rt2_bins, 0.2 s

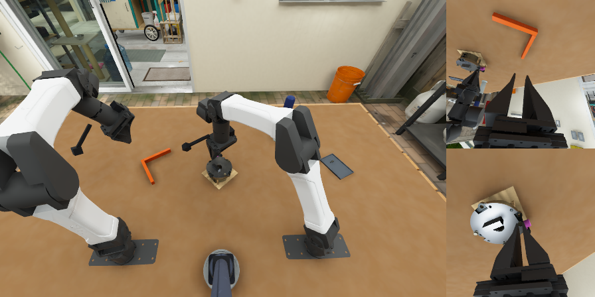R 372 26 838, 11 -2 -99, 84 54 8, 8. L 372 322 944, 32 -39 -87, 78 63 1, 21. Camera -82 -2 1403, 66 -2 -75, -3 -100 0

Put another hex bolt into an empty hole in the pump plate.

0 129 126 128 150 143 129 241 128 128 128 128 128 128 185
